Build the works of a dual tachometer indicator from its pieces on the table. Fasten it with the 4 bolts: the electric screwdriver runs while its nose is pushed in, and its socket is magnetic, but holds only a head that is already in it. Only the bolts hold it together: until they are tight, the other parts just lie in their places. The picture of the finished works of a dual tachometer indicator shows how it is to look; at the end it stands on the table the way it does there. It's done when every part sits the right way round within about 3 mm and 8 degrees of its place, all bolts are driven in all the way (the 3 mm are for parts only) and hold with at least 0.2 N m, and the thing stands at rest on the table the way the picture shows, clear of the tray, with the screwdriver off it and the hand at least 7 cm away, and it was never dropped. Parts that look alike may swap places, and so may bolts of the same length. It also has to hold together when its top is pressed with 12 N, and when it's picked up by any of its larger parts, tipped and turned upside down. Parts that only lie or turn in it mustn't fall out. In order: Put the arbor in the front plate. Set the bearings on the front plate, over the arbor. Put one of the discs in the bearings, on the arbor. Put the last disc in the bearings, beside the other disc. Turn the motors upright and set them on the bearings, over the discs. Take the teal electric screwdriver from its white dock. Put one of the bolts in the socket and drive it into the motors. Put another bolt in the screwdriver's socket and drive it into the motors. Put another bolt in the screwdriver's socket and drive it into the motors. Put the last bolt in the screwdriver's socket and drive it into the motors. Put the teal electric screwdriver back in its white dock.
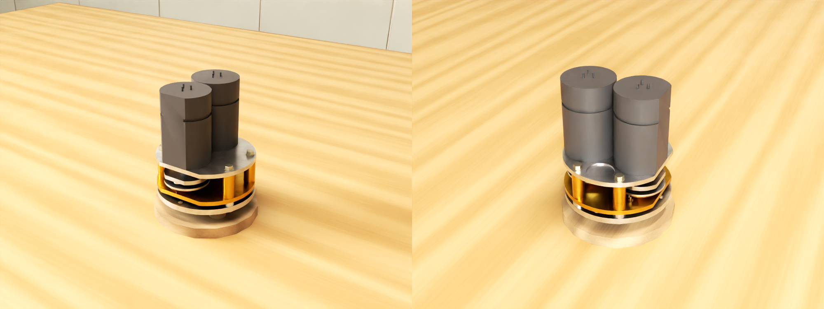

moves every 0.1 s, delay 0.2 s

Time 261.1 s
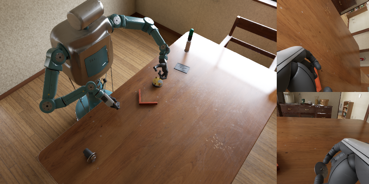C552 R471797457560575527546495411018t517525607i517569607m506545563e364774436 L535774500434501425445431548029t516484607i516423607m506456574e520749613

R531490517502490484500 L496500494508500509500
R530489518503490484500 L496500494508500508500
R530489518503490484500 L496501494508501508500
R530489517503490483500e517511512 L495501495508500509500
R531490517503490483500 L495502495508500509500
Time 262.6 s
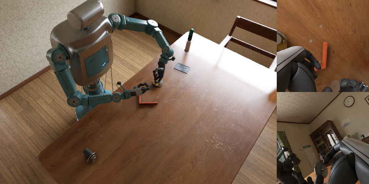C552 R519779485569506572566454441018t517525607i517569607m506545563e401789463 L528777493433501425486402512029t516484607i516423607m506456574e526747598

R505498503501498497500
R502499501
R501500500500500500500
hold
Rt500504498
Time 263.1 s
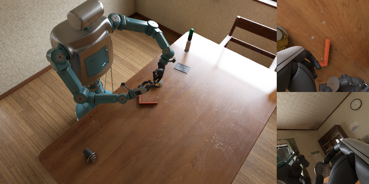C552 R523777487566499575565450443018t517525607i517569607m506545563e406788466 L528777492433501426490401508029t516484607i516423607m506456574e526747597

hold
hold
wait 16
Rt499504499
hold
hold
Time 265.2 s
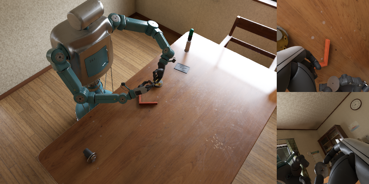C552 R523777487566500575565450443018t517525606i517569607m506545563e406788466 L528777492433501426490401508029t516484607i516423607m506456574e526747597

L499500500t500498500i500502500
L498500499
L497500497t500495499i500505499m500500498
L495500494500500501500t500499500i500501500m500500501
L493499492m500500501
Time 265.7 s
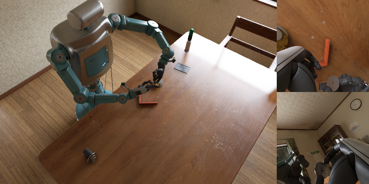C552 R523777487566500575565450443018t516524607i517569607m506545563e406788466 L527777492433501425490401508027t516482607i516424607m506456574e526747597

Rt501504499 L491499490m500500501
L490499489i500499500
L491499490
L493500493499499500500
Rt500505498 L495500496
